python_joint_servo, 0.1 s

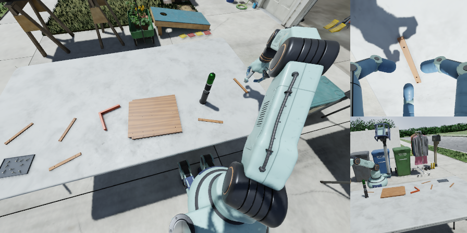R joints 40 48 58 8 67 -93, 478 -417 87, -1 0 -100, 64 77 -1, 42, tips 0 -30 133, 25 14 133, -25 14 133. Torso joints 180. Base. Head -14 62. Camera 41 194 650, 46 -11 -88, -24 -97 0
arm.servo_j([0.701, 0.834, 1.004, 0.133, 1.161, -1.617])
arm.gripper.move(0.042)
arm.move_thumb(0.000, -0.030, 0.133)
arm.move_index(0.025, 0.014, 0.133)
arm.move_middle(-0.025, 0.014, 0.133)
torso.move(0.180)
base.move(0.000, 0.000, 0.000)
head.move(-0.245, 1.081)

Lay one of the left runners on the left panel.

arm.servo_j([0.717, 0.839, 1.077, 0.140, 1.087, -1.395])
arm.gripper.move(0.036)
arm.move_thumb(0.000, -0.027, 0.133)
arm.move_index(0.022, 0.013, 0.132)
arm.move_middle(-0.023, 0.014, 0.133)
head.move(-0.247, 1.079)
